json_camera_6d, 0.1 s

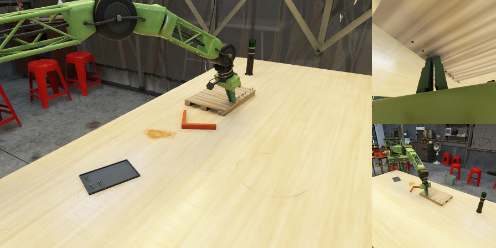R 207 -97 1244, 30 74 61, -55 -38 74, 6. Base. Camera 506, 0 -89 -45
{"arm": {"position": [0.207, -0.097, 1.244], "rotation": [-0.776, 0.558, -0.294, -0.555, -0.381, 0.739], "gripper": 0.006}, "base": [0.000, 0.000, 0.000]}

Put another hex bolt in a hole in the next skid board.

{"arm": {"position": [0.207, -0.097, 1.244], "rotation": [-0.776, 0.558, -0.294, -0.555, -0.381, 0.739], "gripper": 0.020}, "base": [0.000, 0.000, 0.000]}
